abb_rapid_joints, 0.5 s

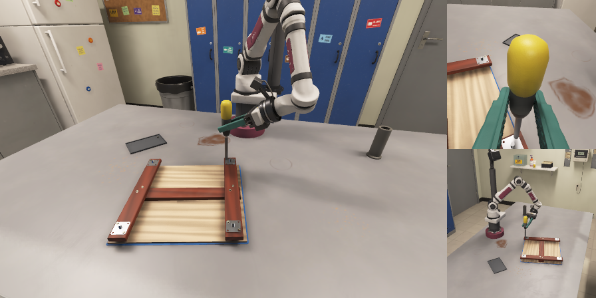R joints -30 42 106 -74 101 -55, 306 -11 157, -15 -87 -48, -99 17 0, 29. Camera 867 158 434, -81 -26 -52, -29 96 -2
MoveAbsJ [-30.2,41.9,106.1,-73.9,101.3,-55.1], vmax, fine, tool0;
g_MoveTo 29.1;

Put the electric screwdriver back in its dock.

MoveAbsJ [-30.1,41.8,106.2,-73.2,100.4,-55.0], vmax, fine, tool0;
g_MoveTo 0.0;
